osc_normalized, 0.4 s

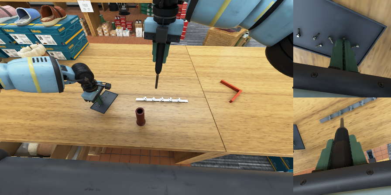R 556 -29 1042, -1 1 -100, -17 -99 -1, 27. L 523 290 775, 0 1 -100, -98 17 1, 2. Base. Camera 203 4 1258, 60 3 -80, 5 -100 0

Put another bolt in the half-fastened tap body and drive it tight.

[0.000, 0.000, 0.000, 0.000, 0.000, 0.000, 1.00, 0.003, -0.026, 0.157, -0.097, -0.019, 0.027, 1.00, 0.000, 0.000, 0.000]
